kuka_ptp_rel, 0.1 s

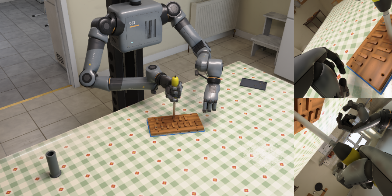R joints 19 36 -48 110 -48 -53 -4, 611 -122 184, 83 -55 -4, 55 83 -1, 0, tips 38 58 105, 24 37 71, 6 36 70, -12 32 64. L joints 39 26 -35 89 44 -68 -1, 649 52 69, 0 0 -100, -72 70 0, 1, tips 17 -34 107, 25 -59 109, 6 -44 75, -13 -40 66. Torso joints 599. Base. Camera 1553 -823 950, -72 42 -55, 52 86 -2

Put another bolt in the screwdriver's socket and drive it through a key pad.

R: PTP_REL {A1 -0.12, A2 -0.04, A3 -0.08, A4 -0.06, A5 -0.24, A6 0.02, A7 0.16}
